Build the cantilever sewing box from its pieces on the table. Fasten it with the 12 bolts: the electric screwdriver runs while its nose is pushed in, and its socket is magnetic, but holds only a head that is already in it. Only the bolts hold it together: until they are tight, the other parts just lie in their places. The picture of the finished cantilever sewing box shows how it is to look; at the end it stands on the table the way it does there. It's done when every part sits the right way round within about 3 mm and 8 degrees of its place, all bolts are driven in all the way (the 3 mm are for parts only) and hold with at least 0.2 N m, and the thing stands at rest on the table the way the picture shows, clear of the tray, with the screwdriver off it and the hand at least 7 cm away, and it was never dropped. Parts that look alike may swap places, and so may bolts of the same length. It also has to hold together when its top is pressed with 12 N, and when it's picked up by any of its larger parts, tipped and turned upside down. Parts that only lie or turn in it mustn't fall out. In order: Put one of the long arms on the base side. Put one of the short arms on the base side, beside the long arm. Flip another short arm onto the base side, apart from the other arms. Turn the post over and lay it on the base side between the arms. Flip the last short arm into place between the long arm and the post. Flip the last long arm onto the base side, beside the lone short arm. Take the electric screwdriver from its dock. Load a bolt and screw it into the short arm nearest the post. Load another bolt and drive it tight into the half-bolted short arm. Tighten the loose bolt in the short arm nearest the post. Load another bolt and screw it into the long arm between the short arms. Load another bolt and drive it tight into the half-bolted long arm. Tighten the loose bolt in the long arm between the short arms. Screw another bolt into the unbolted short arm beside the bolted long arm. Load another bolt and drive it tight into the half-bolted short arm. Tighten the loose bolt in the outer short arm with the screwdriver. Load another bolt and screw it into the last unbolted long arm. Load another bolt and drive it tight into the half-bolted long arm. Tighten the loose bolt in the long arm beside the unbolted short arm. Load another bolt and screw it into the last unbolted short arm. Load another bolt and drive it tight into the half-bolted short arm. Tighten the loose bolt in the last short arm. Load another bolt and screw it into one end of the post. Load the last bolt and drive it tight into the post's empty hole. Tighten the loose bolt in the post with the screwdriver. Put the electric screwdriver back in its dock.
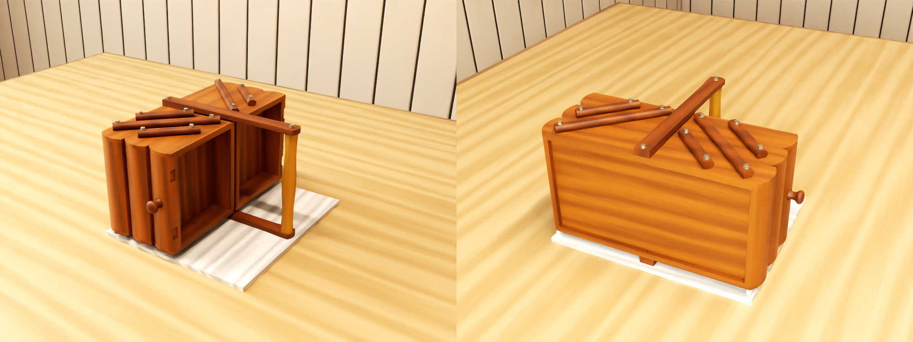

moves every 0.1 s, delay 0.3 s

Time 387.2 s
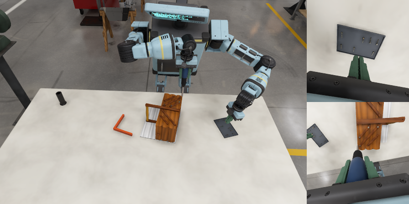C546 R541685482503600499400503505034e463642481 L610748452478598500522505403002e668684513

R521511489499500481500 L496483516496509515500
R521510490499500481500 L495483516497508515500
R521510490499500481500e489526500 L494483514497507513500
R521510490499500481500 L493484512497505510500
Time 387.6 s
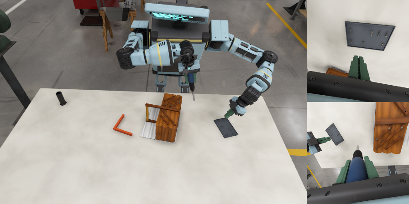C546 R551689476528596498404528505033e460651480 L608742458457590502506505400002e674681521

R521512489499500481500 L493487509
R521513490499500483500 L493490504500501502500
R520513492500500486500 L496495501
R519512494500500490500
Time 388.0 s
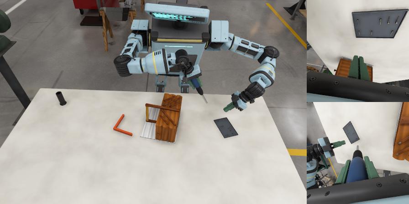C546 R561694471553584497416554504034e456663480 L606734464441581503496500400002e677678528

R515511497
R510509499
R505504499
hold
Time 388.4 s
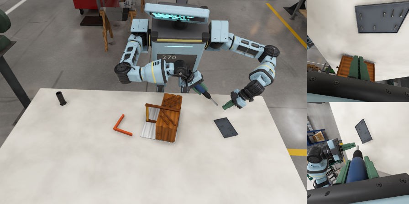C546 R569700468570572496428570504034e456675480 L604732465440580503495500400002e677677529

hold
hold
hold
hold
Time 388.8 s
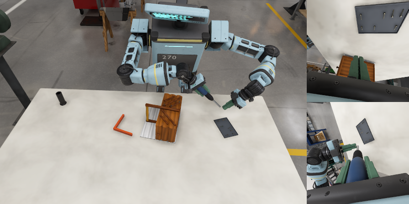C546 R572702467570571496429570504034e459677480 L604732465440580503495500400002e677677529

hold
hold
hold
R499500500500500499500
hold
R500499501
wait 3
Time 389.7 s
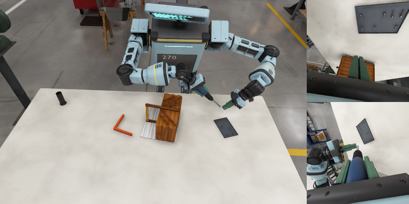C546 R572702467571571496429571504034e458677480 L604732465440580503495500400002e677677529

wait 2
L498500500
L496501500
L494502500
L493502500
L494500500
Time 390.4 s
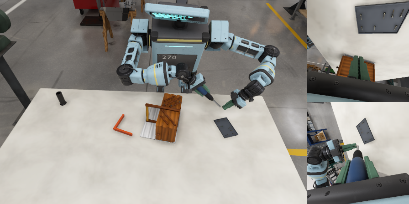C546 R572702467571571496429571504034e458677480 L604732465440580503495500400002e677677529

L496498500
L497497500
L498497501
L498497501
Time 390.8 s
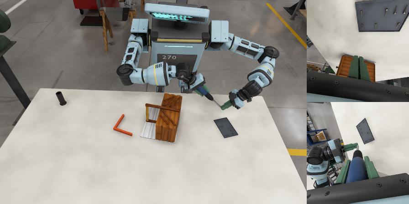C546 R572702467571571496429571504034e458677480 L601732465440580503495500400002e677678527

L497497500
L496496500
L495495501
R501501500 L494495501
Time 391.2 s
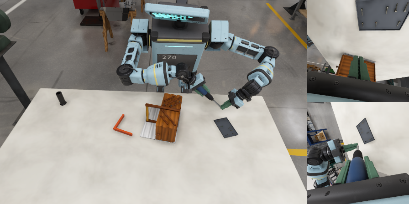C546 R572702467571571496430571504034e458677480 L601731465440580503495500400002e677678527

L494495500
L495495500
L496496500
L499499500
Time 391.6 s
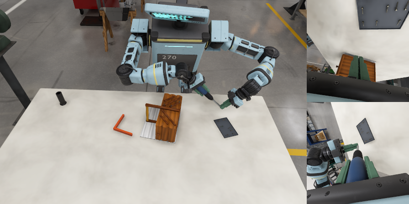C546 R572702467571571497430571504034e458677480 L600730465441580503495501400001e676678527

L502502500
L503503500
hold
hold
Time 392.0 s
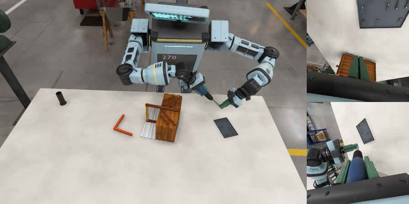C546 R572702467570571496429571504034e458677480 L599730465441580504495500400002e676678526

hold
hold
hold
hold
hold
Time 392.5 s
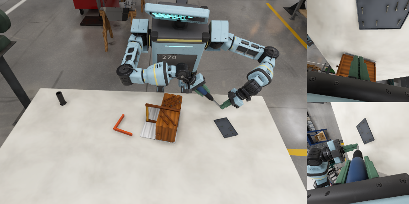C546 R572702467571571496429571504034e458677480 L600731465440580503495500400001e677678527

hold
hold
L499500500500500500514
L499500500500500500510
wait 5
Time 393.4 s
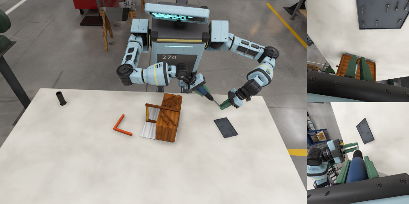C546 R572702467571571496429571504034e458677480 L600731465440580503495500400011e676678527

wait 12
L501500500
L504498500
R498497500 L508497499
R492491501500500501500 L514500496500499498500
R484484502500500503500 L518505493501497495500
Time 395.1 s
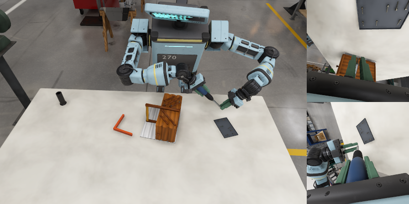C546 R572702467571571496429571504034e458677480 L600731465440580503495500400011e677678527

R475478504500500508500e487474500 L520511488503494490500e498498493
R469474506500500513500 L518515486504492486500
R467473509501500516500 L516516485504491484500
R468475511501500518500 L514516487504491484500
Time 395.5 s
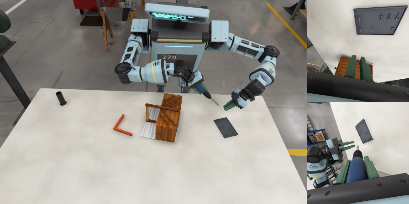C546 R567698468568573496427568504034e456675480 L607732463444583503498502400011e677677528

R470477513501500518500 L513514487503491484500
R471479514501500519500 L513514487502490484503
R471480514501500519500 L513515487502490484500
R471480514501500519500e504466505 L512516487501490484496
